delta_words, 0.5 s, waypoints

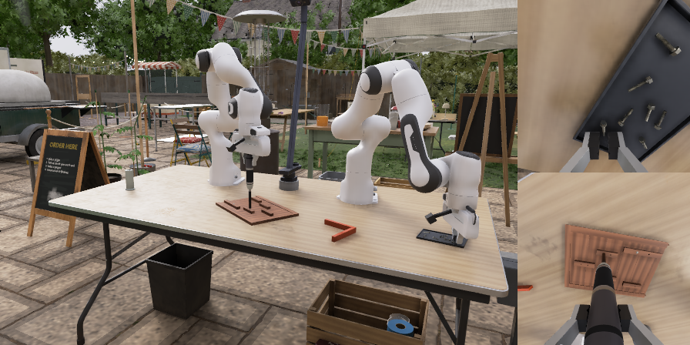R -35 293 1539, 0 100 -1, -66 1 75, 30. L 658 490 1225, 0 100 0, 9 0 100, 9. Camera 511, 0 21 98, 100 0 0

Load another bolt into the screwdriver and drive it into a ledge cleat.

R down 4 tipaway 0 close 30 L left 1 down 4 away 1 open 1
